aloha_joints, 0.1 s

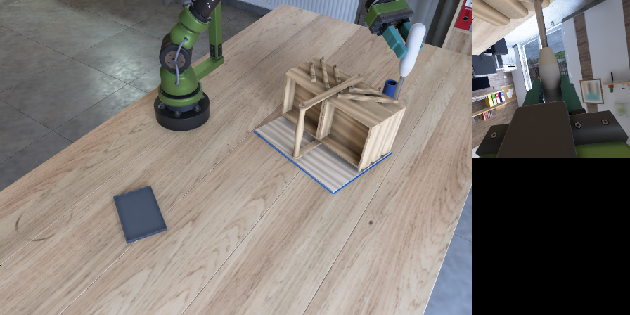R joints -37 30 2 77 -91 76 -104, 552 196 1073, 78 -46 -43, 51 86 1, 33. Camera 708 -728 1533, -41 59 -69, 82 57 1
[-0.639, 0.526, 0.030, 1.338, -1.597, 1.322, -1.811, 0.35]

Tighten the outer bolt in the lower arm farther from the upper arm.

[-0.640, 0.494, 0.032, 1.321, -1.583, 1.330, -1.870, 0.00]
